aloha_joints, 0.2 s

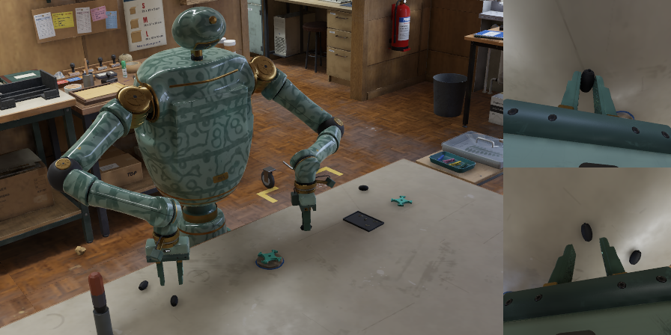R joints 56 65 -71 105 -138 92 -134, 419 -358 841, 0 0 -100, -56 -83 0, 38. L joints 48 36 -68 109 84 -109 -23, 403 147 810, 5 -3 -100, 84 -54 6, 20. Torso joints 338. Base. Camera 1682 -1003 1797, -73 54 -41, 61 79 -4
[0.839, 0.631, -1.188, 1.907, 1.465, -1.904, -0.401, 0.18, 0.983, 1.140, -1.236, 1.834, -2.405, 1.603, -2.333, 0.35, 0.338, 0.000, 0.000, 0.000]

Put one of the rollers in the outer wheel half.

[0.828, 0.554, -1.211, 1.945, 1.350, -1.894, -0.267, 0.14, 0.983, 1.141, -1.236, 1.835, -2.404, 1.602, -2.332, 0.35, 0.338, 0.000, 0.000, 0.000]
